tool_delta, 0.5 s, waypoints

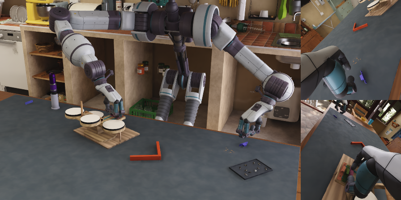R -177 714 1591, 0 100 0, 68 0 -73, 11, tips 24 36 133, 26 81 135, 9 54 92. L 444 728 1402, 0 100 0, 84 0 54, 12, tips 24 -35 134, 26 -81 135, 9 -54 93. Base. Camera 1547, 0 37 93, 100 0 0

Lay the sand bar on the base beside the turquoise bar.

R498499473500500500499t500501500i500500500m500500501 L500500500500500500501t500500500i500500500m500500499 B500500500
